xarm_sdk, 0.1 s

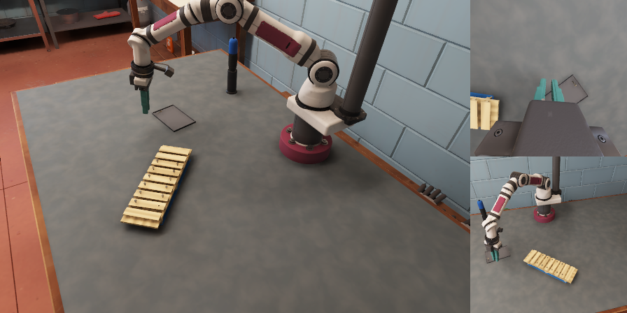R 412 -364 77, 4 -12 -99, -56 -83 8, 11. Camera 667 580 685, -42 -63 -66, -85 53 4
arm.set_servo_cartesian([412.2, -363.7, 76.5, 175.4, -5.7, -33.5])
arm.set_gripper_position(116)

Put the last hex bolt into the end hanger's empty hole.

arm.set_servo_cartesian([371.7, -398.0, 68.5, 172.3, -3.3, -10.2])
